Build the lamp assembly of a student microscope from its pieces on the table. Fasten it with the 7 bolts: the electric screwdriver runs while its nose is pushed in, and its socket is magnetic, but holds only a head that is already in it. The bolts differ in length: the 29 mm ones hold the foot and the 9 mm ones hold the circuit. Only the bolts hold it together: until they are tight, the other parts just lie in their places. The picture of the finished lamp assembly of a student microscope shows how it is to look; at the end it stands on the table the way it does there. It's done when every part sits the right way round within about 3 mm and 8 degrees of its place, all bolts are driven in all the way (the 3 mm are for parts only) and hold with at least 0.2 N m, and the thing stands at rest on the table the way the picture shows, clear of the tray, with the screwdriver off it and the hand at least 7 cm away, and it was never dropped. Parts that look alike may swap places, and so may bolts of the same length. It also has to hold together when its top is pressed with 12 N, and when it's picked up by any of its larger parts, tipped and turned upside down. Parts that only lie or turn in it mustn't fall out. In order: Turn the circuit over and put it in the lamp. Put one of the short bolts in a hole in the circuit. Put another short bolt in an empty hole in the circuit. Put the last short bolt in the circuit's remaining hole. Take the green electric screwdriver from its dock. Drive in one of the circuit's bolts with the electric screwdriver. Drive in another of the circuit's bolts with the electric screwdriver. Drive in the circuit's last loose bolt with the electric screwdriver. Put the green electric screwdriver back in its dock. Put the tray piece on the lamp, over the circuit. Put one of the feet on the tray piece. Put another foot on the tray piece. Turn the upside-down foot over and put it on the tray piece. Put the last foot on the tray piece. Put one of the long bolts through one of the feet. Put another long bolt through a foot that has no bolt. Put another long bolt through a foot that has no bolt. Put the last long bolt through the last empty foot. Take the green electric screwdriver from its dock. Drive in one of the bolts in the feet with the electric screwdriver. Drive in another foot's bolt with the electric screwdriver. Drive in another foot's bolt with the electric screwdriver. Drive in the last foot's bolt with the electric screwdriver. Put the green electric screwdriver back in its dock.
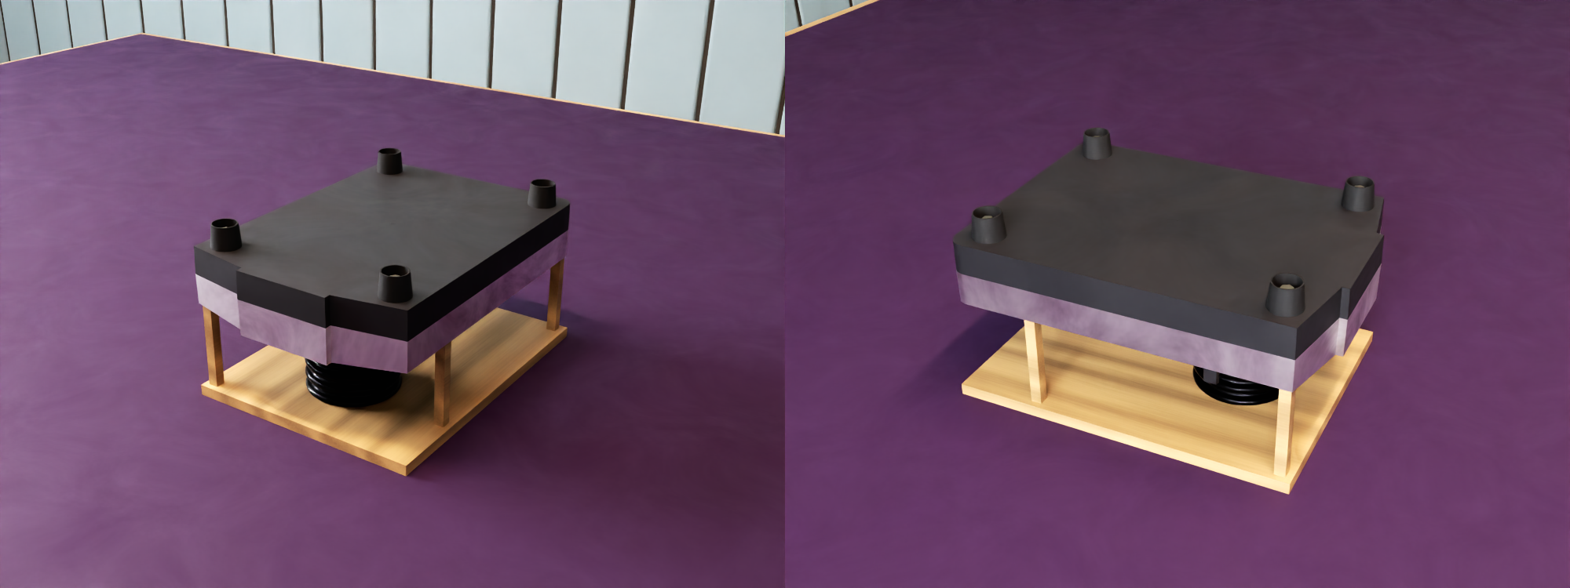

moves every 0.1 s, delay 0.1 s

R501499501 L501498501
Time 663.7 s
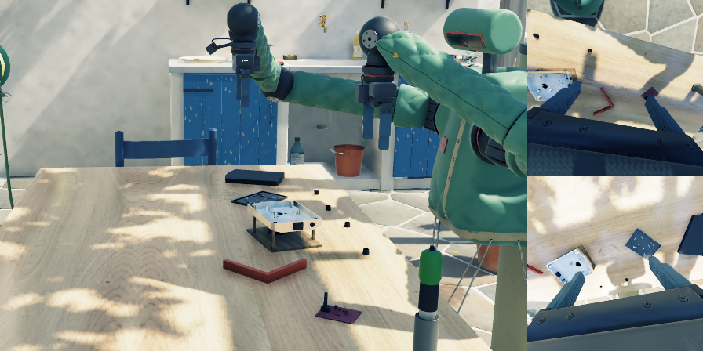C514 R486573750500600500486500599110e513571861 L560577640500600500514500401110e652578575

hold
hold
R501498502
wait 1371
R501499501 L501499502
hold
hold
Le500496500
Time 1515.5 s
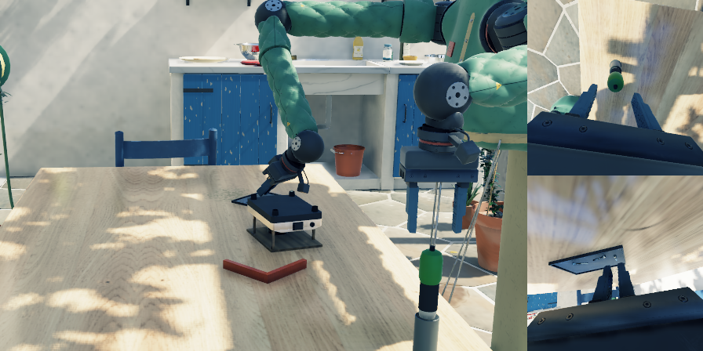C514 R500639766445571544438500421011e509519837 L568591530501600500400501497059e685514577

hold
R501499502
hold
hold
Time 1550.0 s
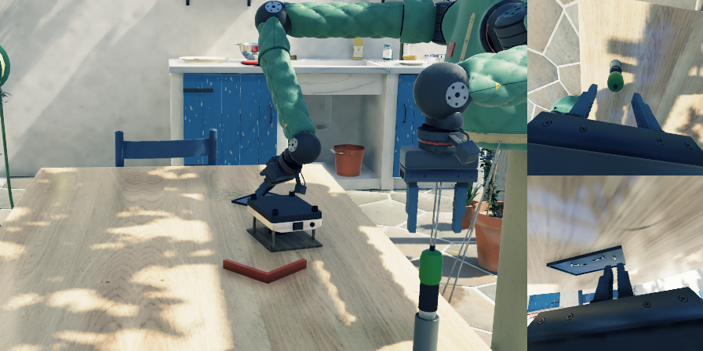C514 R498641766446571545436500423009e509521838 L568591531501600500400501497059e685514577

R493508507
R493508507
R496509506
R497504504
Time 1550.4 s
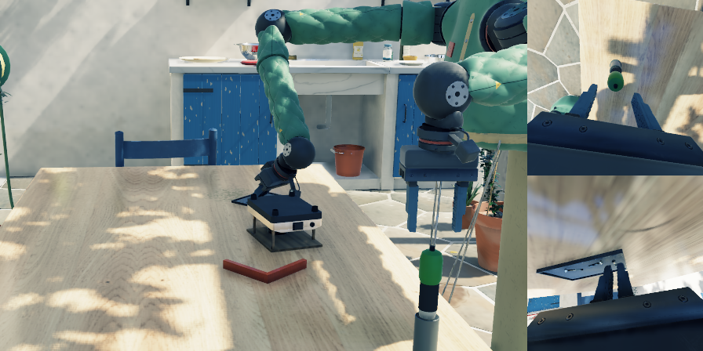C514 R495645769446571545436500423009e509527843 L568591531501600500400501497059e685513577

R498502503
R499501502
R500500502
hold
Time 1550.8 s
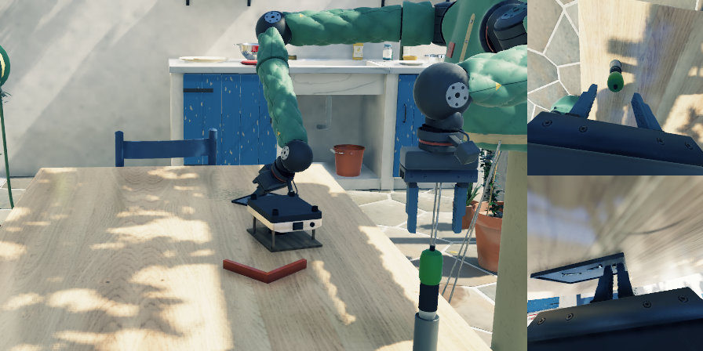C514 R493647771446571545436500423009e509528843 L568591530501600500400501497059e685513577

hold
R500499501
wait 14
R501499501500501500491
hold
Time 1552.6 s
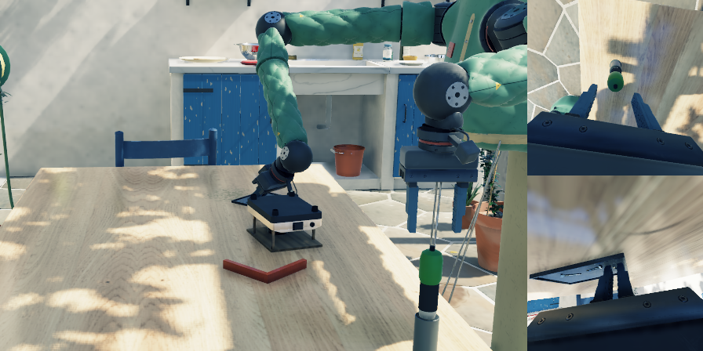C514 R493647771446571545436500423009e509528844 L568591531501600500400501497059e685513577

hold
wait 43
R501498501
R501497501
R501494501
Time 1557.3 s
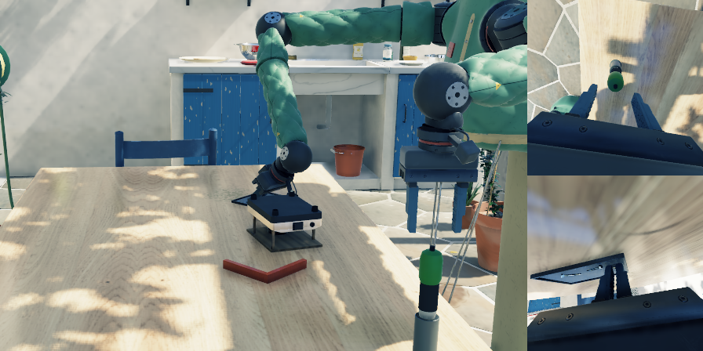C514 R493647771446571546436500423006e509528843 L568591531501600500400501497059e685513577

R501491501
R501488500
R502484498499500499500
R504479494499499497500
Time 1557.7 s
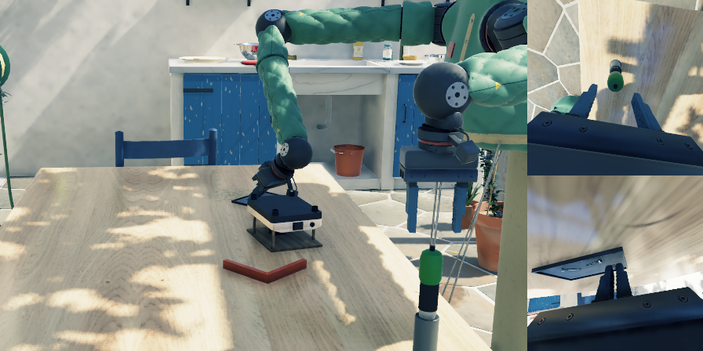C514 R493644771446571546436500423006e509526844 L568591531501600500400501497059e685513577

R506475489498499494500
R508470483498499490500
R512468478498498487500
R514466473497498486500
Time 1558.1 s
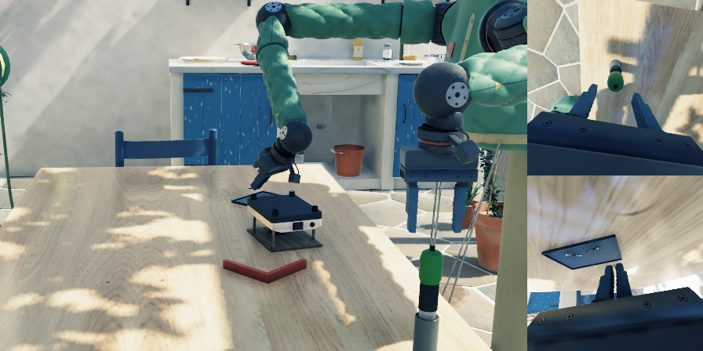C514 R496634765452577543437504423006e509520846 L568591531501600500400501497059e685513577

R515468472496498485500e500488492
R515471472496498485500
R515474472496497485500
R515477471495497485500
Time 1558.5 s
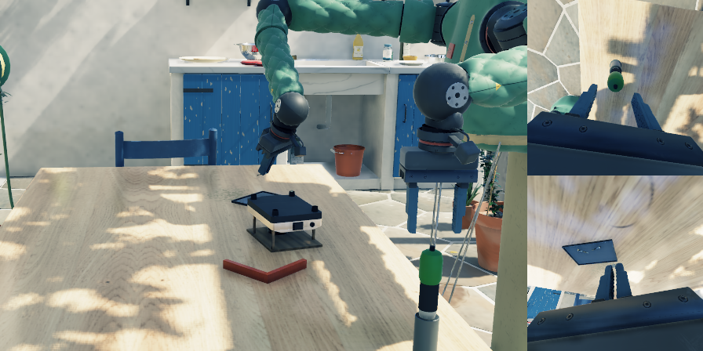C514 R501620753469588537442513420006e510514845 L568591531501600500400501497059e685514577

R515481470495497485500
R515484471495497485500
R516485470494497484500e499510485
R515487471494497485500 Le491504498
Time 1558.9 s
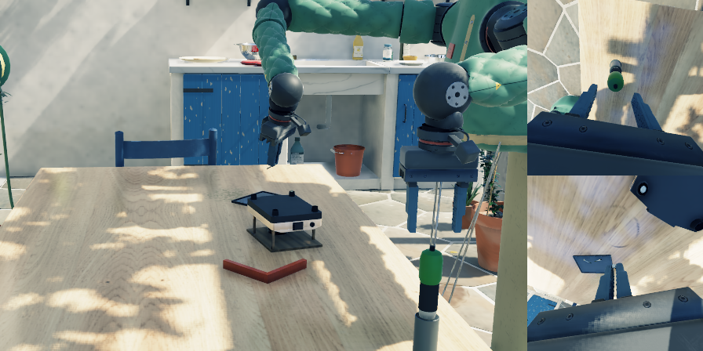C514 R507611739489595529450520416006e509515842 L568591531501600500400501497059e685514577

R516489470493497485500
R516490470493497485500
R515493471493497486500
R515493470492497486500
